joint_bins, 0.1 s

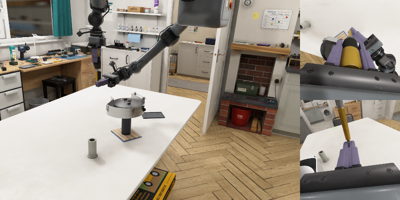R joints 43 18 -92 46 11 46 -127, 549 18 261, 26 96 -12, 97 -26 0, 2. L joints 94 4 -114 68 -69 13 -10, 551 28 401, 0 0 -100, 25 -97 0, 36. Torso joints 688. Base. Camera -238 1133 652, 36 -87 -33, -91 -40 6

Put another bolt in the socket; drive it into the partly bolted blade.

128 128 128 128 128 128 128 0 128 128 128 128 128 127 128 74 128 128 128 128
